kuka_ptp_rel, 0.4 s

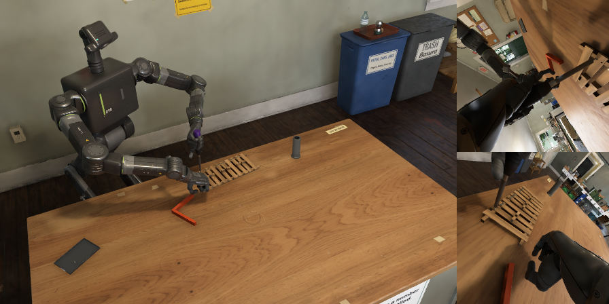R joints 78 20 -96 65 101 -41 -32, 570 -19 802, -1 0 -100, 39 92 0, 3, tips 18 33 107, 18 60 108, 7 43 74, -10 40 66, -21 39 60. L joints 38 53 -53 118 -136 21 112, 513 109 934, 95 -16 -28, 19 98 7, 0, tips 65 -96 79, 21 -29 73, 5 -27 63, -11 -25 57, -29 -45 74. Torso joints 282. Base. Camera 1502 -984 2001, -50 63 -59, 81 59 -5

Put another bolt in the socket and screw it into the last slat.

R: GRIP(3.2)
L: PTP_REL {A1 0.44, A2 0.06, A3 -0.32, A4 -0.41, A5 0.62, A6 -0.27, A7 -0.41}
